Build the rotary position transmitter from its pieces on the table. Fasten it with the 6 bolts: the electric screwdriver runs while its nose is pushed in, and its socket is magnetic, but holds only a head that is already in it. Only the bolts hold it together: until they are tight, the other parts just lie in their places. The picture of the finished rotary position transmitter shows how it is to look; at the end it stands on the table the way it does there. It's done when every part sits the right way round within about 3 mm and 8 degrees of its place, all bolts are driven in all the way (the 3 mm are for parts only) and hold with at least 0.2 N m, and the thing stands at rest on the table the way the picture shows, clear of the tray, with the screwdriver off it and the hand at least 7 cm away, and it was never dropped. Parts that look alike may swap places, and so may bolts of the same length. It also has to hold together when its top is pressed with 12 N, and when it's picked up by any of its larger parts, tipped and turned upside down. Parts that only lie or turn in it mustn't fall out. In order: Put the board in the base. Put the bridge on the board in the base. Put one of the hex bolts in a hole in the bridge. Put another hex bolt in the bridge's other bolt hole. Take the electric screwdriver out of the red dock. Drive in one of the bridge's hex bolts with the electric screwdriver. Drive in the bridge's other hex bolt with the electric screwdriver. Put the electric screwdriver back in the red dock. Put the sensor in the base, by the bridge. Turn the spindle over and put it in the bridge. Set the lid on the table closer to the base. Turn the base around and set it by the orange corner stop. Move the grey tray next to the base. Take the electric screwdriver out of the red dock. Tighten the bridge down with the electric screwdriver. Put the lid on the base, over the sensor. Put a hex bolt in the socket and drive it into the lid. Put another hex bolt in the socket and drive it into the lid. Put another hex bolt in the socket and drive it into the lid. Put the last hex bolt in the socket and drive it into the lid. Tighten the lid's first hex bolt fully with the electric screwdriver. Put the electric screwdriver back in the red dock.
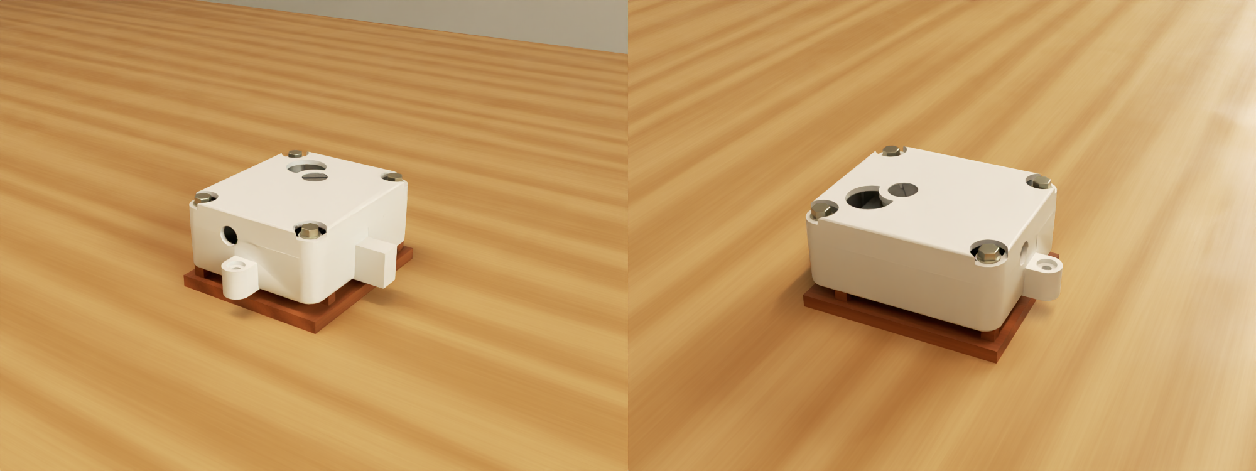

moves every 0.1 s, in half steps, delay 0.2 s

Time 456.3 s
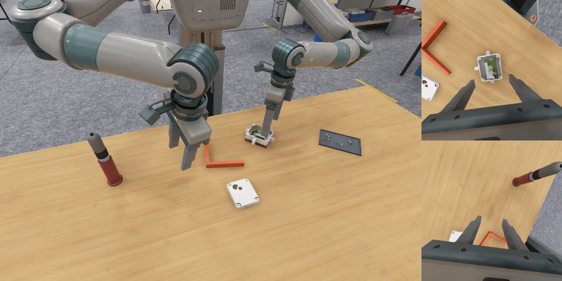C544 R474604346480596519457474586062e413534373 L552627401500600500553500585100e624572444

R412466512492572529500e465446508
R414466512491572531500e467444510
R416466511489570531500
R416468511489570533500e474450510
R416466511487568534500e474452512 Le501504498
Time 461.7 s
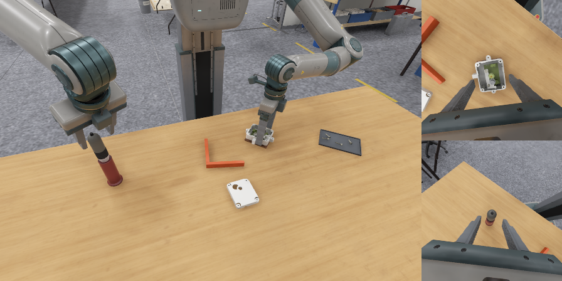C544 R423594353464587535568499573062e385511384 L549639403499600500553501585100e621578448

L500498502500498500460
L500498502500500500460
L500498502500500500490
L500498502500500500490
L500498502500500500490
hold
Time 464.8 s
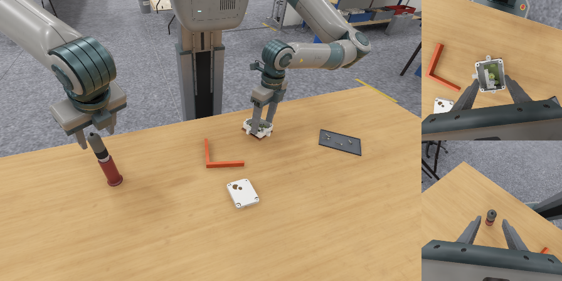C544 R422594353464587535568499573062e385511384 L544628401499600500579501561074e620571440

L476490495500578500500
L476492495500578500500e489468470
L475492498498578500500
L474492496498578500500
L475494498498578500500
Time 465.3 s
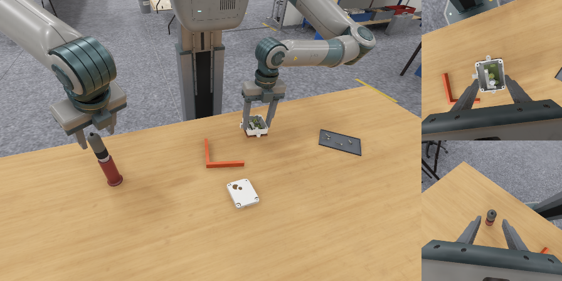C544 R423594353464587535568499573062e385511384 L539626400499600500599501513074e617565434

L474494496500578500500
L474492496500578500500
L476494495500578500500
L476494495500578500500
L477496497498580500500
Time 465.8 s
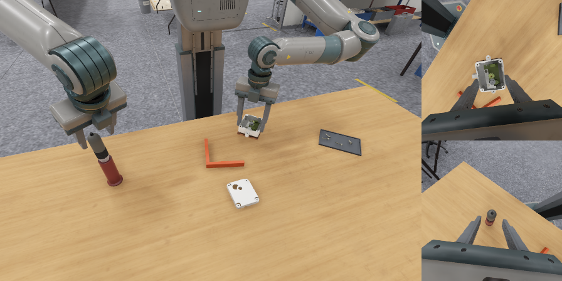C544 R423594353464587535568499573062e385511384 L533625399499600500588501452074e614559428

L474496496498580500500
L474496496498578500500
L474494496500578500500
L474496496500578500500e478472474
Re507496496 L474496496500578500500
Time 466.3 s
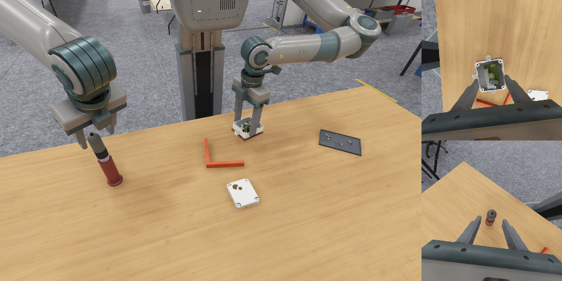C544 R423594353464587535568499573062e385511384 L527625397499600500547500412074e609555423

L474498494498578500500
L476498495500578500500
L476498495500580500500
L474498496500580500500
L474498496498578500500
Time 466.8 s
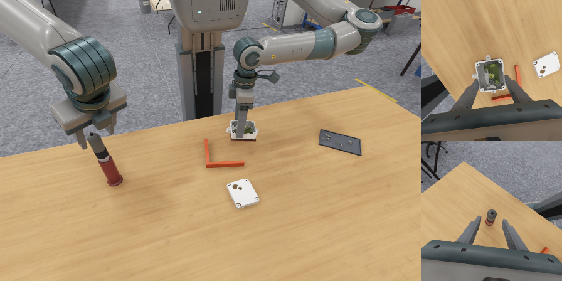C544 R423594353464587534568499573062e386510384 L522625396499600501491500400074e604550418

L474500496498578500500
L477502497498578500500
L476502495498580500500
L476502495500578500500
L476504493500578500500e469480483
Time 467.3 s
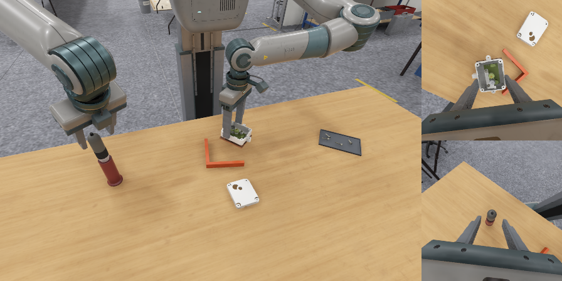C544 R423594353464587535568499573062e386510384 L516625395499600500437500422074e599546414

L472506494500578500500
L472510494498578500500
L470516495498572500500
L472522496498564500500
L479526499500546500500
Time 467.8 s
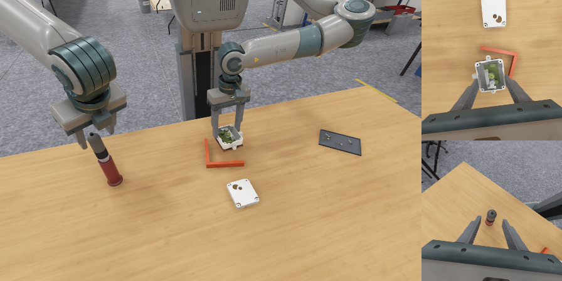C544 R422594353464587535568499573062e386510384 L510627393500600500405500469074e592542411

L488526501500528500500
L496516501
hold
L500500502498502500500
hold
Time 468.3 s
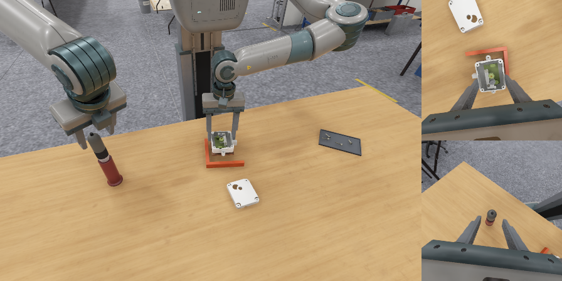C544 R422594353464587535568499573062e386510384 L507632392500600500400500495074e587544409

hold
hold
L500496502
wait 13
L500500502
L501504504
L501508504
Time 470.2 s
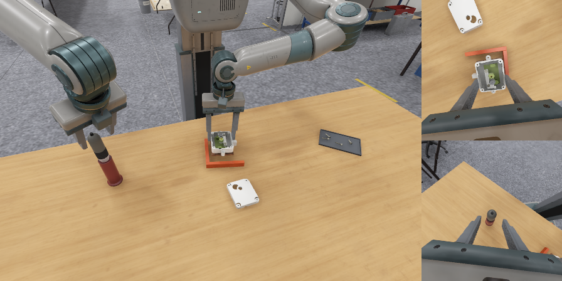C544 R423594353464587535568499573062e386510384 L507632392500600500400500496074e587544409

L503512503
L503512503
L501512504
L500512502
L499512502
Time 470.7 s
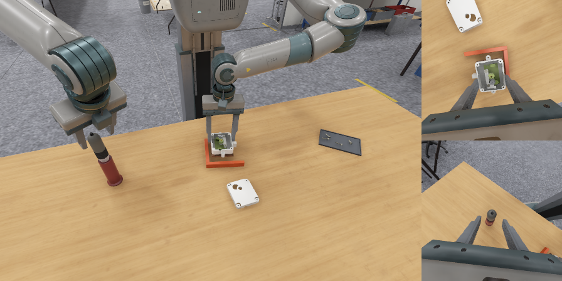C544 R423594353464587535568499573062e386510384 L507634392500600500400500496074e587545410

L499512502
L501512504
L501510504
L503506503
L502504501
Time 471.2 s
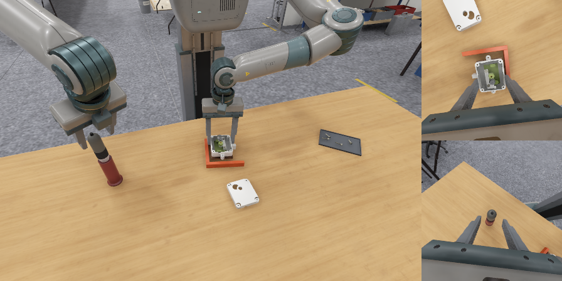C544 R422594353464587535568499573062e386510384 L506637392500600500400500496074e587547410

L502502501
L502504501
L501504504
L501504504
L500496502
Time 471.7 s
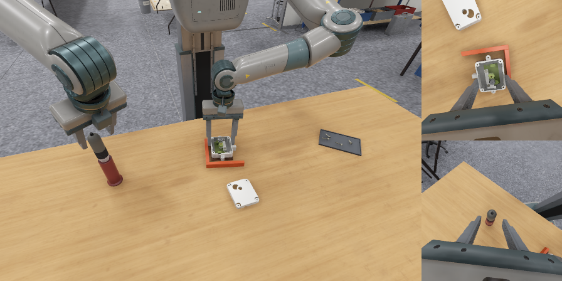C544 R423594353464587535568499573062e386510384 L507639392500600500400500496074e587548410

hold
hold
hold
hold
hold
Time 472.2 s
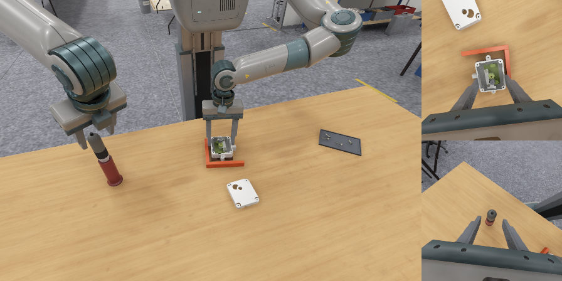C544 R423594353464587535568499573062e386510384 L507639392500600500400500496074e587548410

hold
hold
L501498504500500500514
hold
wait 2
L502496501
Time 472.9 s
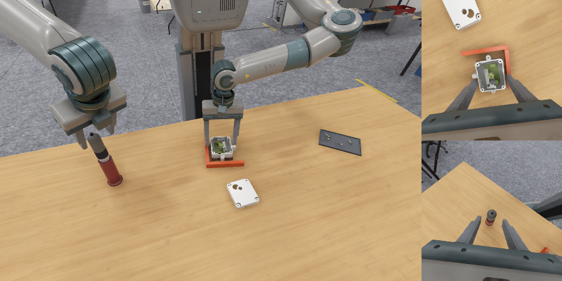C544 R423594353464587535568499573062e386510384 L507639392500600500400500496088e587548410

L500484500
L500472500
L500458500
L500456502
L501468504
